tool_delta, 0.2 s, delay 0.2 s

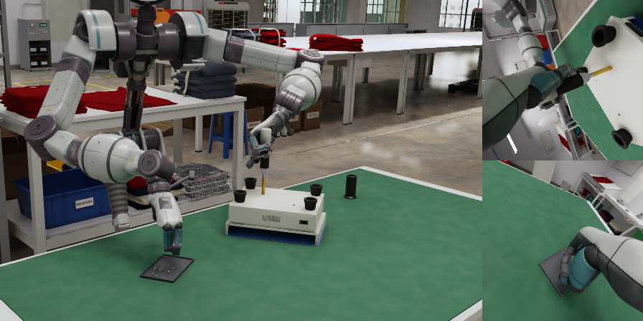R -167 683 1526, 7 100 1, 21 0 -98, 0, tips 24 50 133, 28 66 135, 9 55 85. L 105 471 1792, 21 45 -87, 97 -17 15, 0, tips 84 -118 98, 31 -54 102, 7 -52 91. Base. Camera 715, 1 26 97, 100 -3 0

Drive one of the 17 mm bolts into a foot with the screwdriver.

R500500500500500500501t500501499i500498499m500500500 L503498502500499500500t499500501i500501493m500498493 B500500500
